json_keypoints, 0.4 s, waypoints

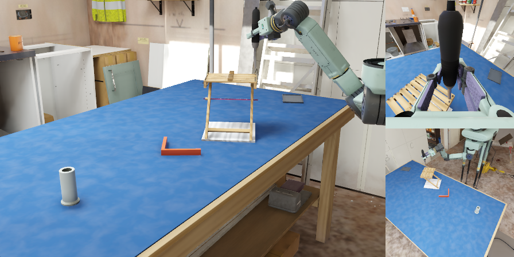R 782 -364 356, 82 -46 -35, -49 -87 1, 28. Base. Camera 27 1085 529, 56 -77 -32, -81 -58 -1
{"arm": {"points": [683.8, -308.5, 397.9, 793.5, -343.2, 356.2, 769.9, -385.1, 356.6]}, "base": [0.0, 0.0, 0.000]}

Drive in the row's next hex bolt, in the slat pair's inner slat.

{"arm": {"points": [681.8, -306.0, 391.2, 784.3, -353.6, 349.6, 774.0, -371.5, 349.8]}, "base": [0.0, -0.1, 0.000]}
